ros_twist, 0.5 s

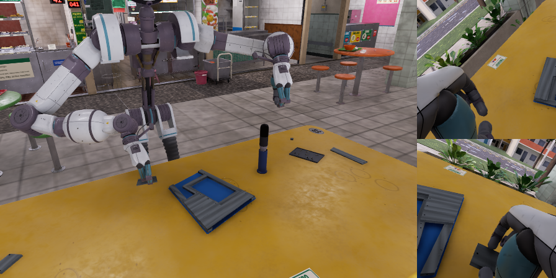R 537 -176 831, 14 16 -98, 98 -15 12, 20, tips 24 30 133, 25 86 135, 9 55 79. L 644 360 1090, 0 1 -100, -94 34 1, 2, tips 24 -42 134, 26 -75 136, 9 -54 92. Base. Camera 1529 -368 1458, -83 38 -42, 43 90 -3

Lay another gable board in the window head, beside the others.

right_twist: {linear: {x: 0.105, y: 0.183, z: -0.003}, angular: {x: -0.02, y: -0.13, z: 0.59}}
right_gripper: {position: 0.006}
right_thumb: {thumb_x: 0.000, thumb_y: 0.000, thumb_z: 0.000}
right_index: {index_x: 0.000, index_y: 0.000, index_z: 0.000}
right_middle: {middle_x: 0.000, middle_y: 0.000, middle_z: 0.000}
left_twist: {linear: {x: 0.000, y: 0.000, z: 0.000}, angular: {x: 0.00, y: 0.00, z: 0.00}}
left_gripper: {position: 0.003}
left_thumb: {thumb_x: 0.000, thumb_y: 0.000, thumb_z: 0.000}
left_index: {index_x: 0.000, index_y: 0.000, index_z: 0.000}
left_middle: {middle_x: 0.000, middle_y: 0.000, middle_z: 0.000}
cmd_vel: {linear: {x: 0.000, y: 0.000}, angular: {z: 0.000}}
